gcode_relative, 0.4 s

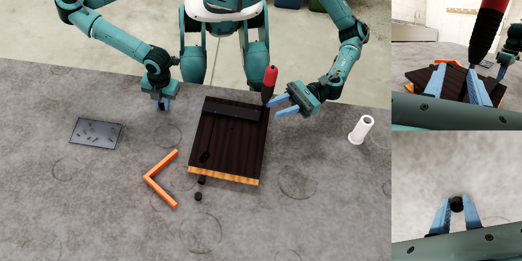R 374 -268 780, 0 1 -100, 41 91 1, 21. L 503 60 893, 35 -94 7, -93 -35 -6, 36. Base. Camera 1154 -239 1830, -54 6 -84, 10 100 0

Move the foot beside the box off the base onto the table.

T1 G91 G1 X1.0 Y-0.1 Z-4.8 A0.0 B0.0 C0.0 S9.5
